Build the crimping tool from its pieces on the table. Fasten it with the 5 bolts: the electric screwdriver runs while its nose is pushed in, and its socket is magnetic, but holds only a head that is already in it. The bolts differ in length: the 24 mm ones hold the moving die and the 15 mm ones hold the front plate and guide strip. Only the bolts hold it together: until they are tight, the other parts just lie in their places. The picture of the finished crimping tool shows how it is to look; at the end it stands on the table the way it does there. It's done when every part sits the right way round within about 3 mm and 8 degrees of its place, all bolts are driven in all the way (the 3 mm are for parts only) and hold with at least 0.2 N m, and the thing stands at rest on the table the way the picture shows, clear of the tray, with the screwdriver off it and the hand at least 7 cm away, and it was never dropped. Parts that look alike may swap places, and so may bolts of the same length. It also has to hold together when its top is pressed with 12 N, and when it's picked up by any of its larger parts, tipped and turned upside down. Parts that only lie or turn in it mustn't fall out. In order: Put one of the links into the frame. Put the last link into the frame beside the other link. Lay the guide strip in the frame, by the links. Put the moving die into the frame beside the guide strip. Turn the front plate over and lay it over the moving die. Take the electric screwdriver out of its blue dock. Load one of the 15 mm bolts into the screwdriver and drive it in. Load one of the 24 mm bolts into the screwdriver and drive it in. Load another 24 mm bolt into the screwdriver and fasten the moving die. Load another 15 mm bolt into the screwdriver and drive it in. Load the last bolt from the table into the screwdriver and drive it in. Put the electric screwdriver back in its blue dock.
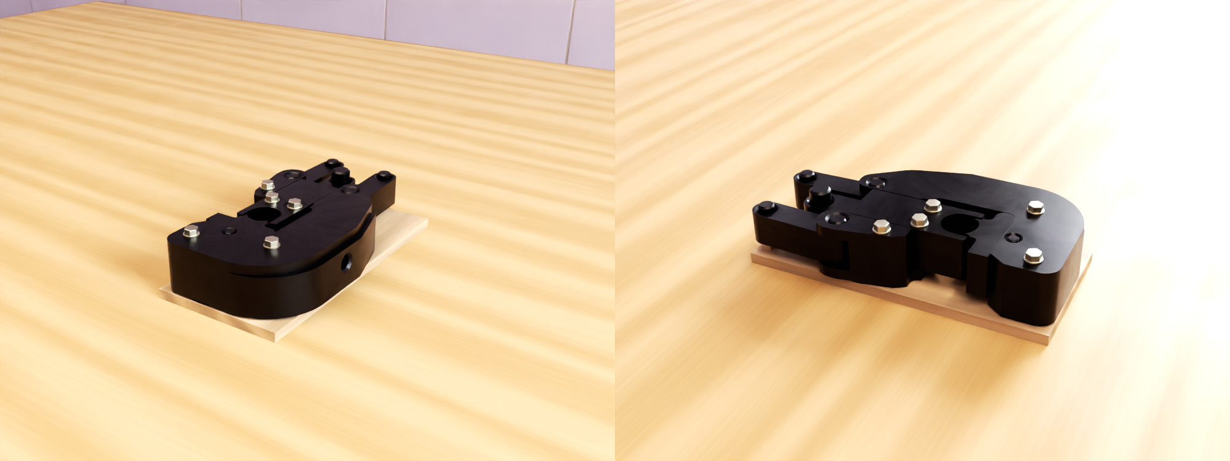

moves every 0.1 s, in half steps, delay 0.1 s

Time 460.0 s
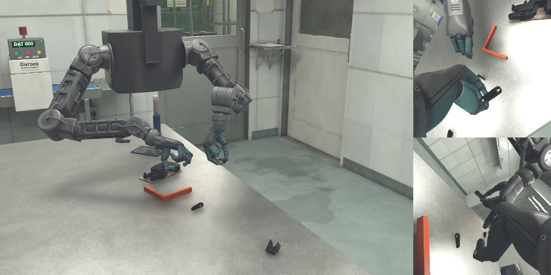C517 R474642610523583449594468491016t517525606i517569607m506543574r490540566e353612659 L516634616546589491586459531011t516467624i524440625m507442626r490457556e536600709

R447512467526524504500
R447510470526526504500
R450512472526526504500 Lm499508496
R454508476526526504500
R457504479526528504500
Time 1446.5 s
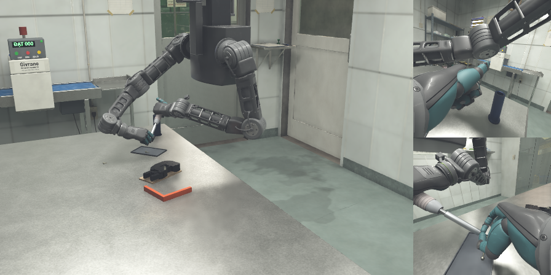C517 R434659744541574554588482457000t518540606i519553608m506545563r490543556e413603807 L445637793491561579593534484000t567406579i521466571m505470561r488471558e555634720

Rt502510494
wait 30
Ri502490493
hold
hold
hold
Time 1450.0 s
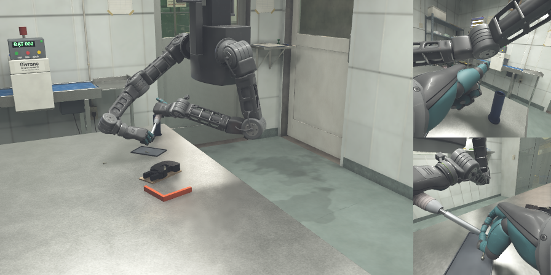C517 R434659744541574554588482457000t518540606i520553608m506545563r490543556e413603807 L445637793491561579593534484000t567406579i521466571m505470561r488471558e555634720

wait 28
Rt502510494
hold
hold
hold
hold
hold
hold
hold
hold
hold
hold
hold
hold
hold
hold
R502500501t501505497i500495497
Rt500499500i500501500
Rt500497500i500502500
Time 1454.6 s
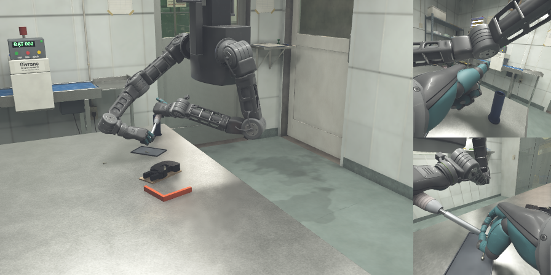C517 R434659744541574554588482457000t518540606i520553608m506545563r490543556e413603807 L445637793491561579593534484000t567406579i521466571m505470561r488471558e555634720

Rt500495500i500505500
Ri500504500
Rt500498500 Lr500497496
hold
Ri500502500m500500501r500499501
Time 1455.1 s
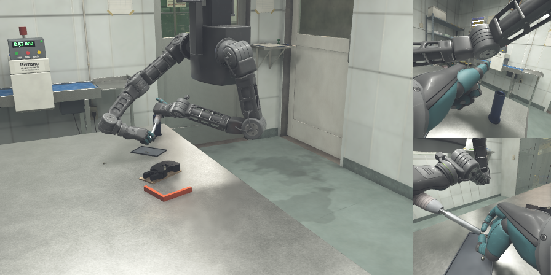C517 R434659744541574554588482457001t518535606i520558608m506545563r490543556e413603807 L445637793491561579593534484000t567406579i521466571m505470561r488471558e555634720

Rt500498500i499503500m500499505r500498505
Ri499504500m500498507r500499505 L500498500
Ri499502500m500498508r500499505 L500496503
Ri499500500m500500506r500499505 L502494504
Rm500500504
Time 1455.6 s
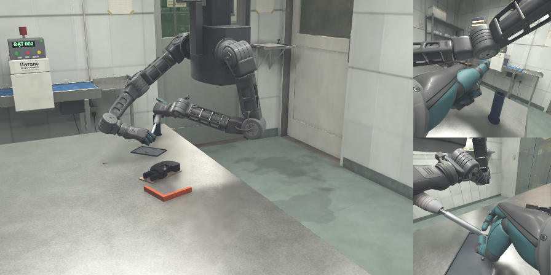C517 R434659744541574554588482457004t518534606i519562608m506543571r490541562e413603807 L445637793491561579593534484000t567406579i521466571m505470561r488471558e555634720

Rr500499503
hold
Rm500500501
hold
hold
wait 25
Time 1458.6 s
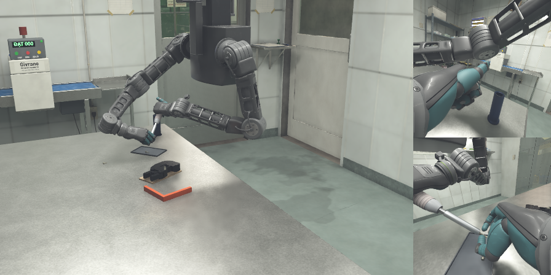C517 R434659744541574553588482457004t518533606i518561608m506543574r490540566e413603807 L445637793491561579593534484000t567406579i521466571m505470561r488471558e555634721

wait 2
L502494507
L506484521
L510470528e498500509
L511452520501500498500
L510438495505502497500
L503426466511502496500
